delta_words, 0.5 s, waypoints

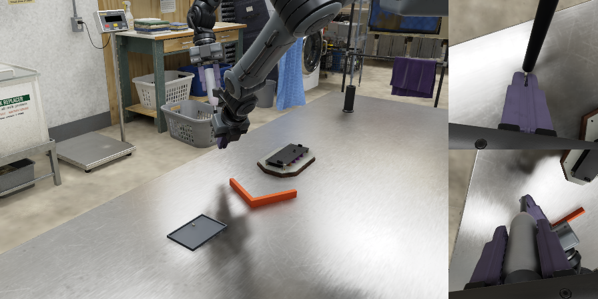R -36 288 1166, 16 90 -41, 98 -18 -2, 31. L -5 433 1082, -22 80 56, 93 0 37, 2. Base. Camera 513, 0 39 92, 100 0 0

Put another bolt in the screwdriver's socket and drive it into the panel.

R left 1 up 1 tipnear 2 ccw 14 tipleft 6 close 31 L up 1 away 1 close 1 B500500500
